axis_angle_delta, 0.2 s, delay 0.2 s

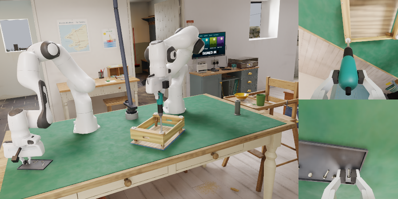R 381 -736 18, 0 0 -100, -39 -92 0, 10. L 584 -28 310, 0 0 -100, -52 85 0, 35. Camera 1746 -580 650, -89 37 -27, 40 91 -6

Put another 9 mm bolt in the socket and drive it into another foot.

right position: 0.0 0.0 -0.1; gripper: 1.0
left position: 0.0 0.1 -0.2; rotation: -0.69 -0.72 0.10 0.2; gripper: 2.5
